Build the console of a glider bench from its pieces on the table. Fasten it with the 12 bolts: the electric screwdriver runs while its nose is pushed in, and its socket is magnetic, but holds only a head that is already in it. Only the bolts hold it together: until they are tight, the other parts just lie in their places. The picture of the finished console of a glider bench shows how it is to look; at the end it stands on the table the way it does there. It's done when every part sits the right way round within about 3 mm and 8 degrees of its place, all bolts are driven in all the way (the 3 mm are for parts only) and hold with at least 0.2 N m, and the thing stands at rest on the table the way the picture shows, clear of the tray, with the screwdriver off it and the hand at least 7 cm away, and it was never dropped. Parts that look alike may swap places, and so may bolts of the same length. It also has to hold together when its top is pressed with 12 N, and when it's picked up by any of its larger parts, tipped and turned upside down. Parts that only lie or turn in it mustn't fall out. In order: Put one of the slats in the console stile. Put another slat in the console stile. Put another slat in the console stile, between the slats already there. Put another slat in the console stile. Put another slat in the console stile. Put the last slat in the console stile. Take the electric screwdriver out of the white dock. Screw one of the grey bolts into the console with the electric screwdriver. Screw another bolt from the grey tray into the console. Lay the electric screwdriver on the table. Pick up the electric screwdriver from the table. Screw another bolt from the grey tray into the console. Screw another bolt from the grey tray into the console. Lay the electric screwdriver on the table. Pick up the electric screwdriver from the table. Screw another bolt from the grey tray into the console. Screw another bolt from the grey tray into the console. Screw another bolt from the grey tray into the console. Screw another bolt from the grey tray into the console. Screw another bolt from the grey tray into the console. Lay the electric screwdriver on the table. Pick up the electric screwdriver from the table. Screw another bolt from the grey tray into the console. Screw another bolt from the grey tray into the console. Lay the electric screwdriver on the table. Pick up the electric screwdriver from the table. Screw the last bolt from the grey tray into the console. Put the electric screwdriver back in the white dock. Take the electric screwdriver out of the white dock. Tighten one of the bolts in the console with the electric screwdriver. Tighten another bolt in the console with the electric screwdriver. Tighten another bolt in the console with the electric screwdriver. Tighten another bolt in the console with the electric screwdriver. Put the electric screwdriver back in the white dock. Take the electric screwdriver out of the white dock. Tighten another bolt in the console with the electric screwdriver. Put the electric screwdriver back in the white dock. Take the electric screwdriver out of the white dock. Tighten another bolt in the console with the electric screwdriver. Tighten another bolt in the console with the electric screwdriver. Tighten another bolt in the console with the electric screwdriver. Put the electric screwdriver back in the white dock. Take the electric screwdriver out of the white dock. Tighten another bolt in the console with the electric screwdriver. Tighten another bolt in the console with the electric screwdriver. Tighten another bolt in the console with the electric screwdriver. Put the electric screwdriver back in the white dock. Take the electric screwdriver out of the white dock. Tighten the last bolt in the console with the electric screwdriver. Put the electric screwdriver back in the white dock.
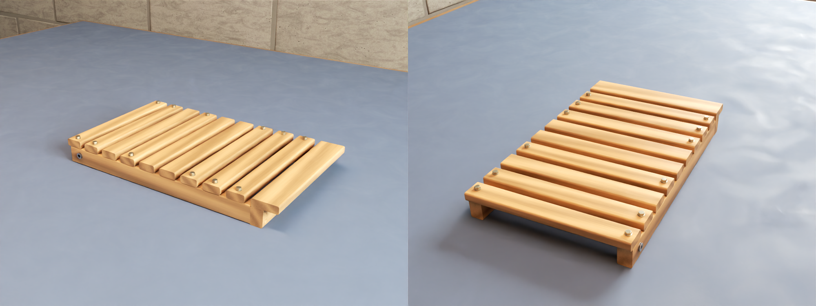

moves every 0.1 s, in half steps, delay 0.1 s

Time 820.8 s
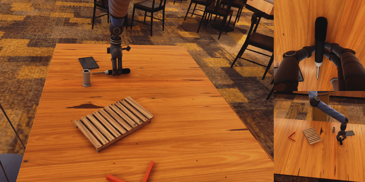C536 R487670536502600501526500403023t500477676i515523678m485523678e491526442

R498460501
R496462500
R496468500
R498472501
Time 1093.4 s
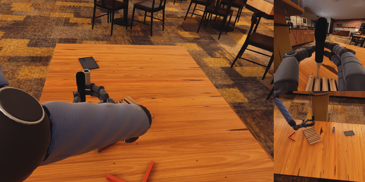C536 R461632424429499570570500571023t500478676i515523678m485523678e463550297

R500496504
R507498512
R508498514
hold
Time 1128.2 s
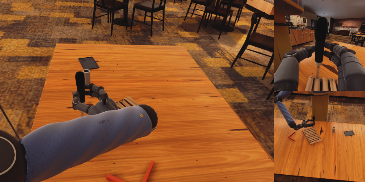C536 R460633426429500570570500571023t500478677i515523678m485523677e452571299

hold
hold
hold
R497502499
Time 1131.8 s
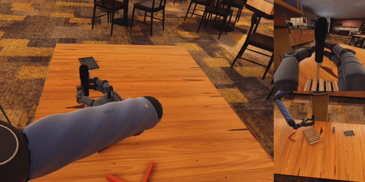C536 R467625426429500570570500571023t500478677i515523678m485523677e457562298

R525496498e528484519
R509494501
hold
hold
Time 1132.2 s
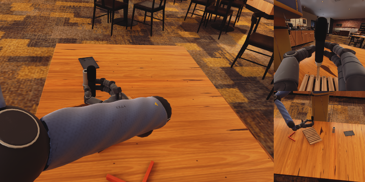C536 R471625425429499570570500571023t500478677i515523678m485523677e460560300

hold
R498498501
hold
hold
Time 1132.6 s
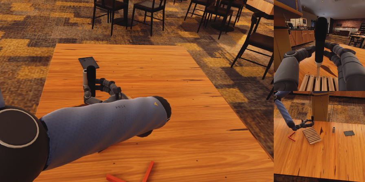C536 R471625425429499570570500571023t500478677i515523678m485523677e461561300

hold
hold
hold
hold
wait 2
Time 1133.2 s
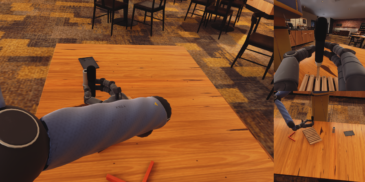C536 R471625425429499570570500571023t500478677i515523678m485523677e461561300

hold
hold
hold
hold
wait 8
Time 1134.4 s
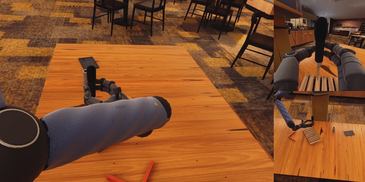C536 R471625425429499570570500571023t500478677i515523678m485523677e460561300

hold
hold
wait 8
R494496501
R481498502501500497500
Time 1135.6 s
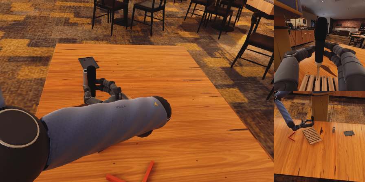C536 R471625425429499570570500571023t500478677i515523678m485523677e460561300

R468500501
R456502499
R452504501
R461506501
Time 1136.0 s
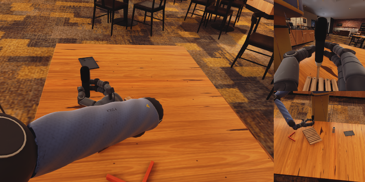C536 R463626425429500570570499571023t500478677i515523678m485523677e456562296

R477508501
R490506502
hold
R496496502
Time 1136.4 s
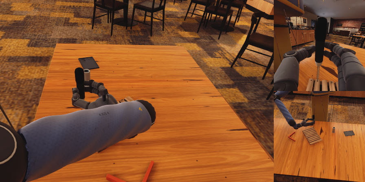C536 R460628425429500570570499571023t500478677i515523678m485523677e455563295

hold
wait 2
Rt500523490
R497500499
R497502499
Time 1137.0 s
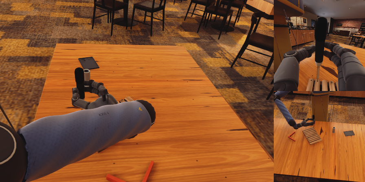C536 R460628425429500570570499571023t500478677i515523678m485523677e455563295

R497504499
hold
R496498502
hold
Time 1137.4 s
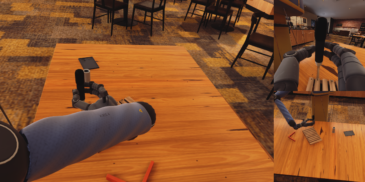C536 R460630425429500570570499571023t500478676i515523678m485523677e455563296

hold
hold
hold
hold
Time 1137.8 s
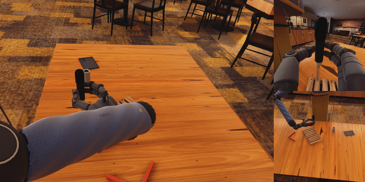C536 R460630425429500570570499571023t500478676i515523678m485523677e455563296

R498500501
R498504501
R498508501
R498510501
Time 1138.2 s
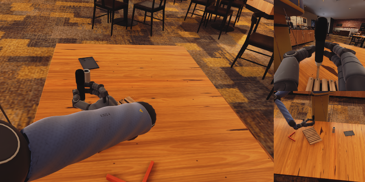C536 R461630425429499570570499571023t500478677i515523678m485523677e455563296

R498508501
hold
hold
Rt500523490i500481494
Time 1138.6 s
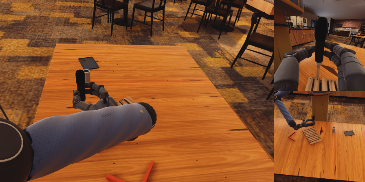C536 R461631425428499570570499572023t500478676i515523678m485523677e456564297

hold
hold
R496504500i500481493
R496500500
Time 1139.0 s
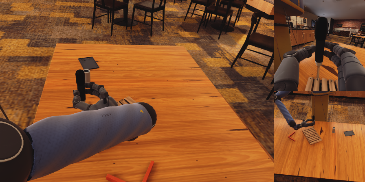C536 R461631425428499570570499572023t500478676i515524678m485524678e456564297

R496494500
R497480499
R497466493
R495468474
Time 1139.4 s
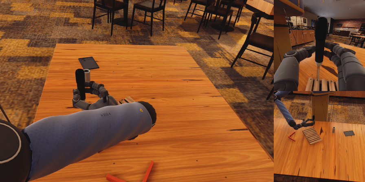C536 R461628425429500570570499571023t500478676i515523678m485524678e455562295

R494478455
R493488453
R491494465
R494496481
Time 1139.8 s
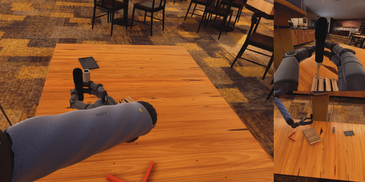C536 R460625416429500570570499571023t500478676i515523678m485524678e453556289

R496496495500500500500
hold
hold
hold
hold
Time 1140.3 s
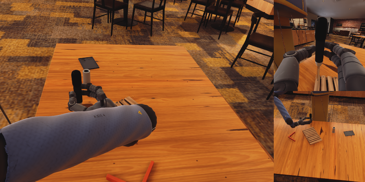C536 R460625415429500570570499571023t500478676i515523678m485524678e453555289

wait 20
R498496505
R497500519
R496502532
R495504544
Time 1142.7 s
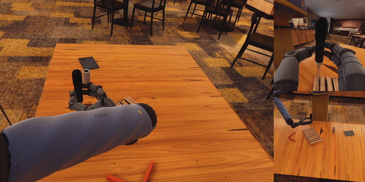C536 R460626418429500570570499571023t500478676i515523678m485524678e453558291

R496504543
R496508532
R497508519
R495504509
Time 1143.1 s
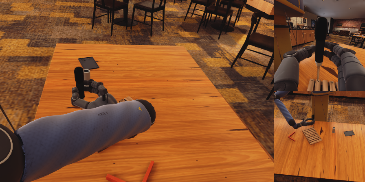C536 R460628425429500570570500571023t500478676i515523678m485524678e454562294

hold
hold
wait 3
R497498499
R497502499e509494507
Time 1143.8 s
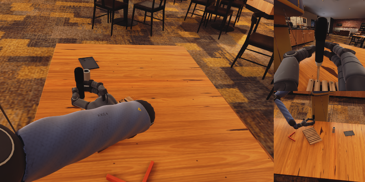C536 R460628426429500570570499571023t500478676i515523678m485524678e454563295

R497504499
R498502501
R496500502
R496498502
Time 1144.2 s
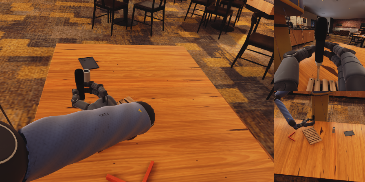C536 R460630425429500570570499571023t500478676i515523678m485524678e455563296

hold
hold
hold
hold
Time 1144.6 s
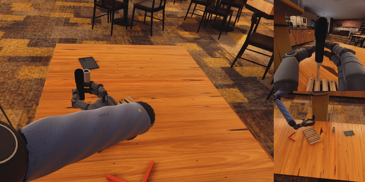C536 R460630425429500570570499571023t500478676i515523678m485524678e455563296

hold
R502496504
R505496507
hold
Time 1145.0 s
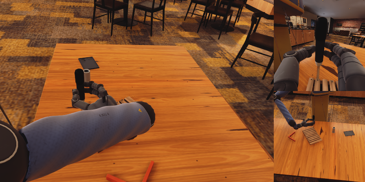C536 R460630426429500570570500571023t500478676i515524678m485523678e455563296

hold
R489496494
R482496488
R485496491t500523490
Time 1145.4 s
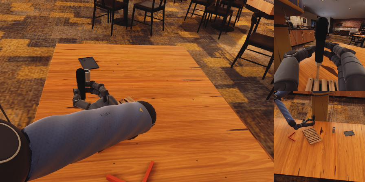C536 R460630426429500570570500571023t500478676i515523678m485524678e455563296

R493496499i500482494
R504496509
R511496515
R507498512
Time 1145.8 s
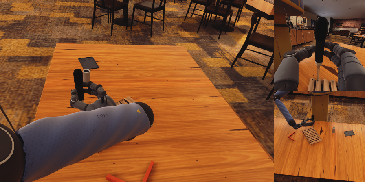C536 R460630425429500570570499571023t500478676i515524678m485524678e454563295

R498496505
R487496495
R482496488
R485496491
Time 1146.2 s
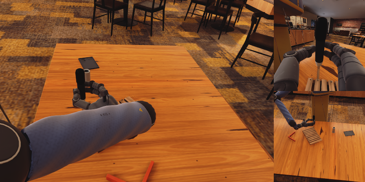C536 R460630425429500570570500571023t500478676i515524678m485524678e454563295

R493496499
R504498509
R511498515
R507496512
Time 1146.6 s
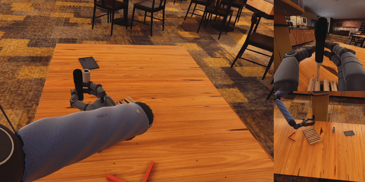C536 R460630426429500570570499571023t500478676i515524678m485524678e455564296

hold
R494496496
R490496491
hold
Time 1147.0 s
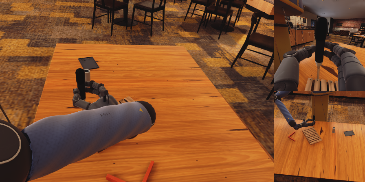C536 R460630426429500570570500571023t500478676i515524678m485524678e455563296

R496496500
hold
hold
Re482538510
hold
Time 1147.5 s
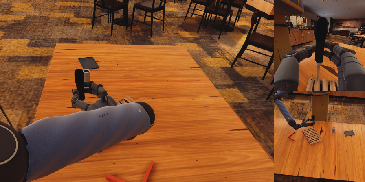C536 R460630426429500570570499571023t500478676i515524678m485524678e453566296

R495500498
R500502500e515492509
R499506503
R501506502e517490508
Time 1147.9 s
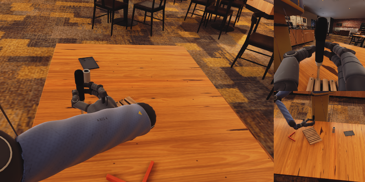C536 R460631425429500570570499571023t500478676i515524678m485524678e452567297

R498504501
hold
hold
R496498500
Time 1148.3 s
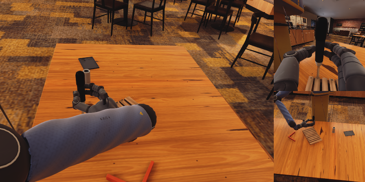C536 R460632425429500570570499571023t500478676i515524678m485524678e454566297

hold
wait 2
R502498504
R504496505
R502496504
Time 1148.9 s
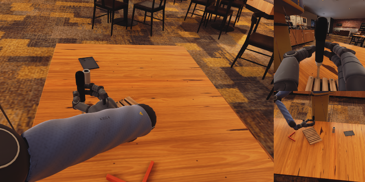C536 R461632426429500570570499571023t500478676i515524678m485524678e454567298

hold
R490496496
R483496490
R486496493
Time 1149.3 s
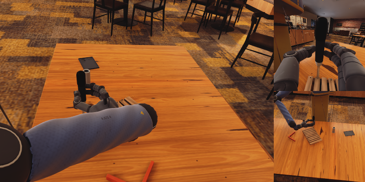C536 R460632425429500570570500571023t500478676i515524678m485524678e453566297

hold
R505496507
R510496513
R507496512
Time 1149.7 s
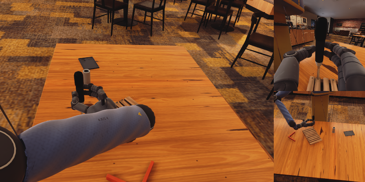C536 R460632425429500570570499571023t500478676i515524678m485524678e454566297

R498496505
R489498494
R482496488
R486496493
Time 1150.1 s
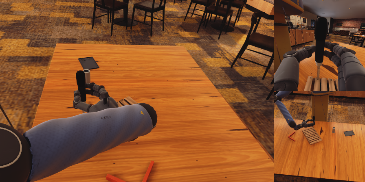C536 R460632425429500570570499571023t500478676i515523678m485524678e453566297

hold
R504498509
R510498513
R507496510
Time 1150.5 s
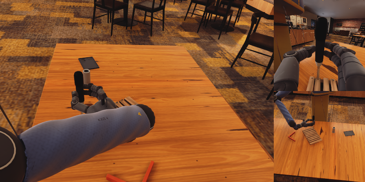C536 R460632425429500570570499571023t500478676i515524678m485524678e453566297

hold
R489496494
R482496488
R486496493
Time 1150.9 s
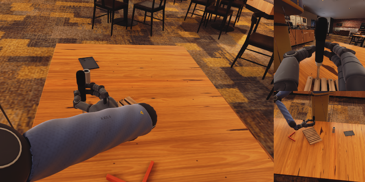C536 R461632426429500570570500571023t500478676i515524678m485524678e454567298

hold
R502498504
R504498505
R502496504
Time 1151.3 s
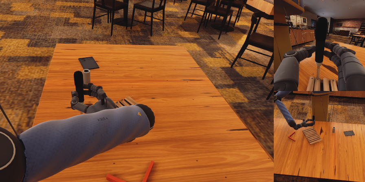C536 R460632425429500570570500571023t500478676i515524678m485524678e453567297

R499496503
hold
hold
Re484536513
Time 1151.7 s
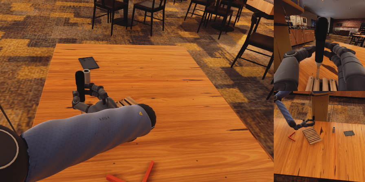C536 R460632425429500570570500571023t500478676i515524678m485524678e454567297

hold
R494500501
R496502502e513492505
R496506502
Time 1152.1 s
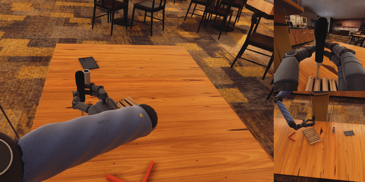C536 R460632426429500570570499571023t500478676i515524678m485524678e451571298

R497506499e515488505
R497506499
hold
hold
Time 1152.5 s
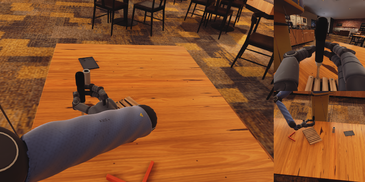C536 R460633425429500570570499571023t500478676i515524678m485524678e453569299

hold
hold
hold
hold
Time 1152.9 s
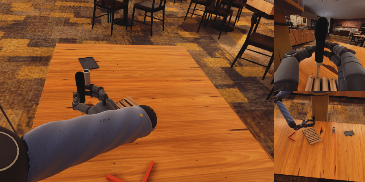C536 R460633425429499570570499571023t500478676i515524678m485524678e453569299

hold
hold
hold
hold
